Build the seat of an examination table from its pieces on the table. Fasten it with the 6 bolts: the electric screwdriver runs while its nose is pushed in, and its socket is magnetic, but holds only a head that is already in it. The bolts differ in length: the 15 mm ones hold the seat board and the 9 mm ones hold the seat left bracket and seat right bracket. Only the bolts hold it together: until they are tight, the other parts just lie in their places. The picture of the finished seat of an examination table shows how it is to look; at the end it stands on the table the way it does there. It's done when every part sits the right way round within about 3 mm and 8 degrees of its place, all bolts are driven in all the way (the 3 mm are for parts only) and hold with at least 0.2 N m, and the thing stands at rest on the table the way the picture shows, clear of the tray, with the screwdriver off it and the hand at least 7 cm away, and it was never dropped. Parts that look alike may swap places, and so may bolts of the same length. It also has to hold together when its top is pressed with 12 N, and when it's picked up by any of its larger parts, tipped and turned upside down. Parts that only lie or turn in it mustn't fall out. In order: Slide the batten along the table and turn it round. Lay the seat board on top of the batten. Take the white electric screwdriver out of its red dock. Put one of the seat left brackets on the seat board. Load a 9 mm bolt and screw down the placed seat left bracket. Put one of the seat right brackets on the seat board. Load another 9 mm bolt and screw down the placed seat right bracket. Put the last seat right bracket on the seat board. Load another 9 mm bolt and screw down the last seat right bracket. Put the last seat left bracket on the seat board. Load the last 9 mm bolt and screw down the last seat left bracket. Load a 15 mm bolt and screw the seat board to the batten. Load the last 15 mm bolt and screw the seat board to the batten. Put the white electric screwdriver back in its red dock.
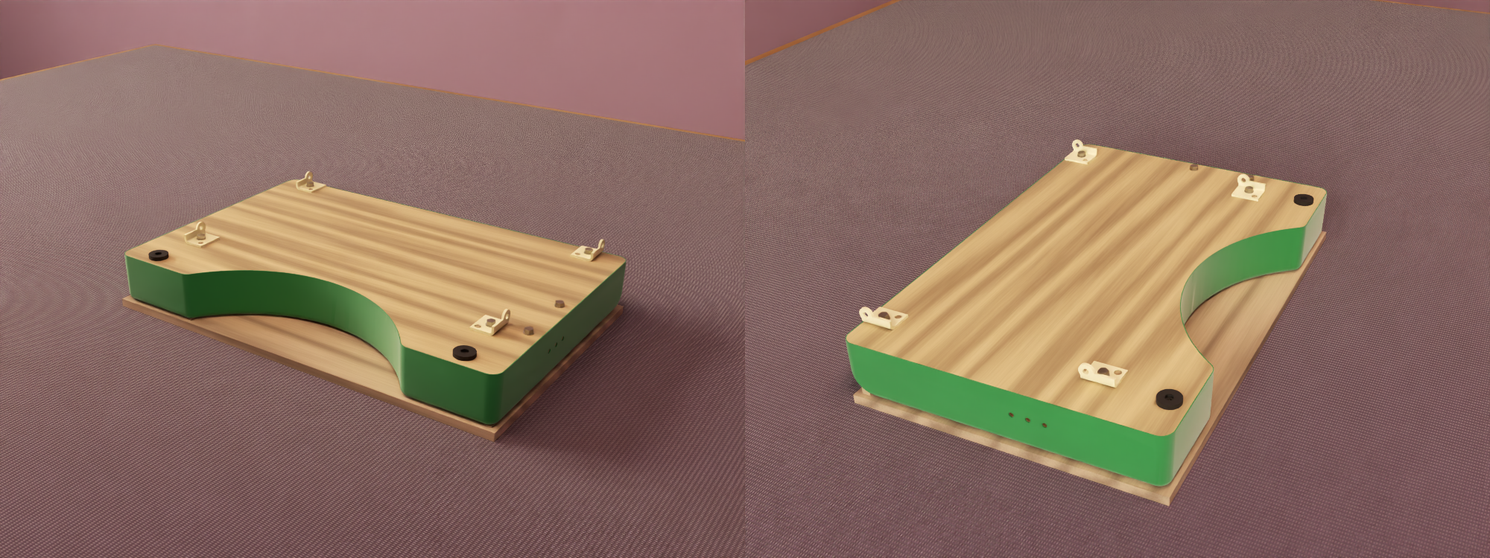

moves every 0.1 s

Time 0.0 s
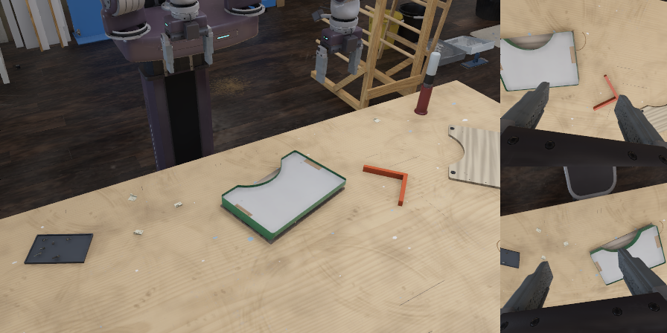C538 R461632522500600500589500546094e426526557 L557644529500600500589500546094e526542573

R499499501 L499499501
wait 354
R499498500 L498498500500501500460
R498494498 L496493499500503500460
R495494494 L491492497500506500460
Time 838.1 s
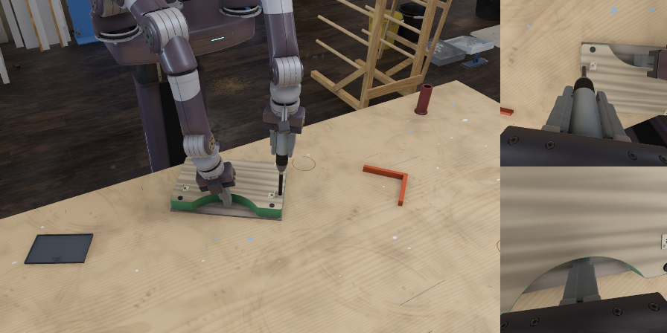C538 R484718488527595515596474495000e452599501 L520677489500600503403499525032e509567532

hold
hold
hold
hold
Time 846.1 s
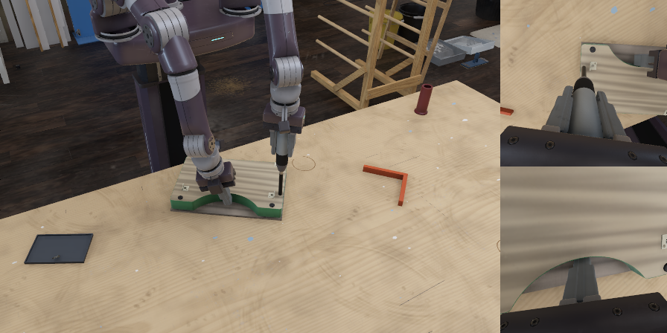C538 R484718488527595515596474495000e452599501 L520677489500600504403499525032e509567532

hold
R500505506
R500506506
hold
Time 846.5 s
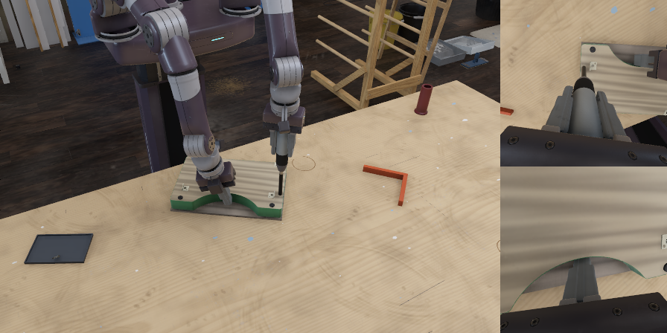C538 R484718488527595515596474495000e452599501 L520677489500600504403499526032e509567532

hold
hold
hold
hold
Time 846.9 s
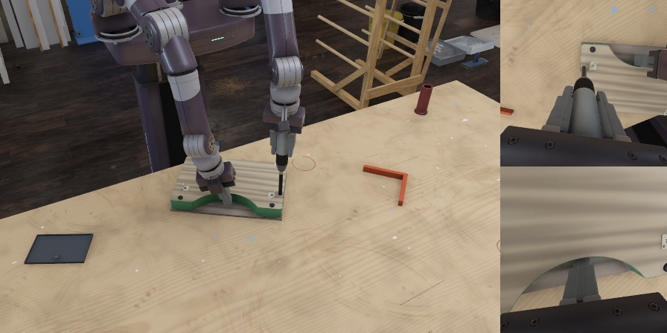C538 R484718488527595515596474495000e452599501 L520677489500600503403499526032e509567532

hold
hold
hold
hold
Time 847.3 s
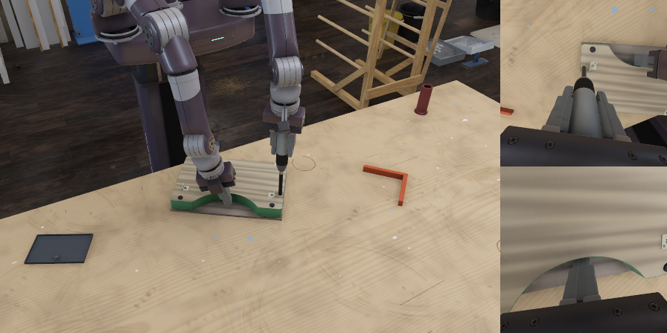C538 R484718488527595515596474495000e452599501 L520677489500600504403499525032e509567532

hold
hold
hold
hold
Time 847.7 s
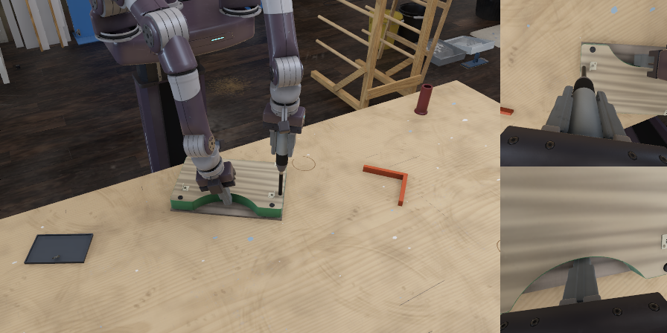C538 R484718488527595515596474495000e452599501 L520677489500600504403499526032e509567532

hold
R500506507
hold
hold
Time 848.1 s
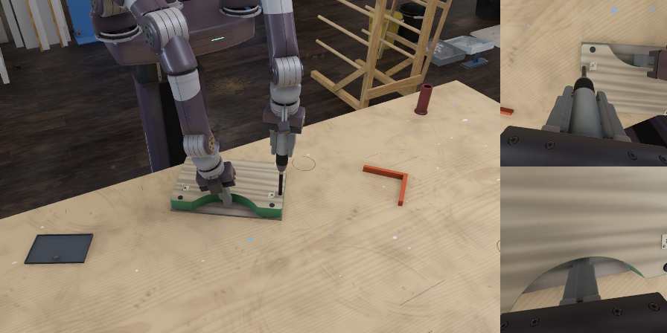C538 R484718488527595515596474495000e452599501 L520677489500600504403499525032e509567532

hold
hold
hold
hold
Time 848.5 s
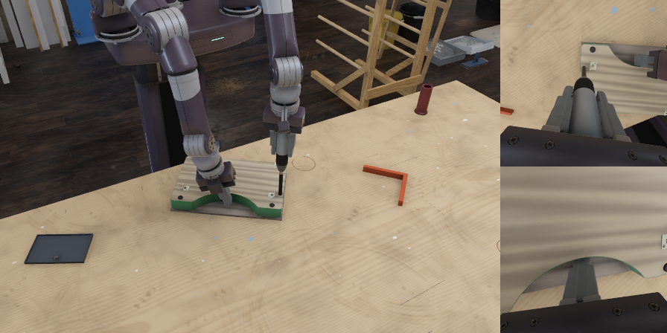C538 R484718488527595515596474495000e452599501 L520677489500600504403499526032e509567532

hold
hold
hold
hold
